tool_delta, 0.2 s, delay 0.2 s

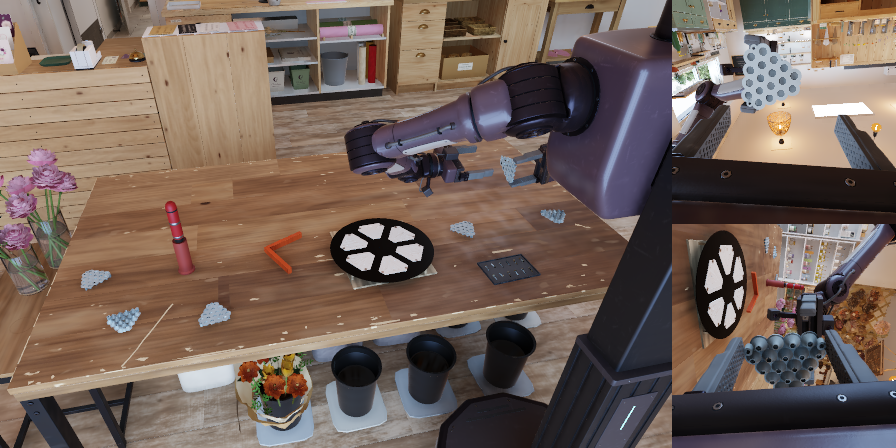R 495 625 1133, -96 17 -21, -12 -97 -22, 76. L 396 600 1156, 98 0 19, -19 -16 97, 100. Base. Camera 1644, -1 58 82, 100 1 0

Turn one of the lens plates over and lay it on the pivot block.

R482524524481496503490 L501500499 B500500500
